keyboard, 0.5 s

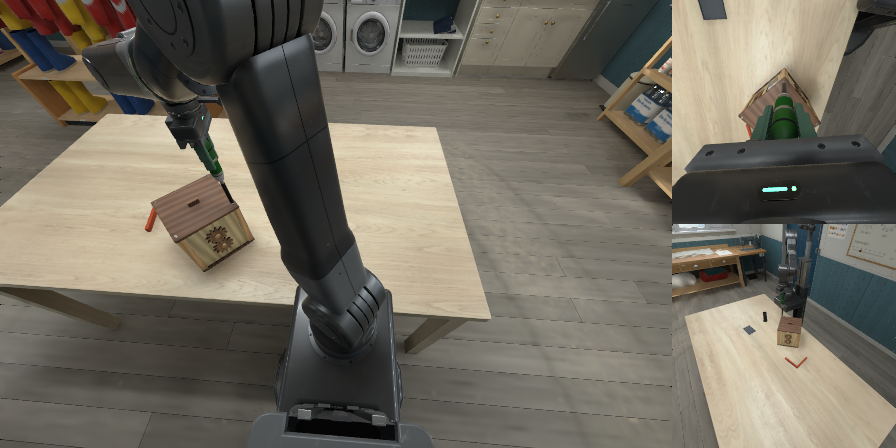R -302 390 479, 0 100 0, 14 0 -99, 30. Base. Camera 742, 0 80 59, 100 0 0

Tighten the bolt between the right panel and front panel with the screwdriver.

> d1 f4 s1 x16
